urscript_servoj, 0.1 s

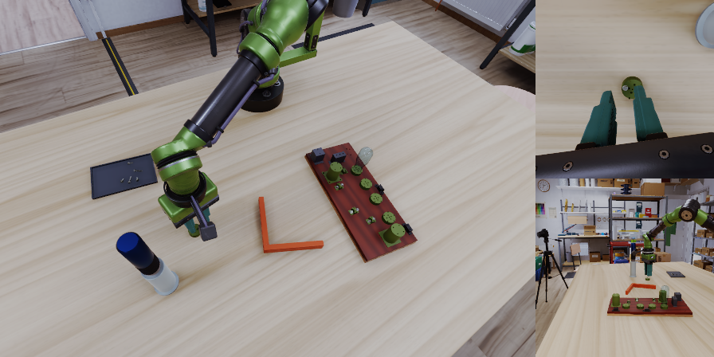R joints 14 53 -49 85 21 74 78, 345 -347 44, -3 0 -100, 18 -98 0, 24. Camera 622 -380 588, -45 34 -83, 52 85 7
servoj([0.2405, 0.9245, -0.8573, 1.4787, 0.3587, 1.2875, 1.3578])
rq_move(190)

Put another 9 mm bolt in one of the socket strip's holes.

servoj([0.1911, 1.0366, -0.9063, 1.3304, 0.1366, 1.4500, 1.4050])
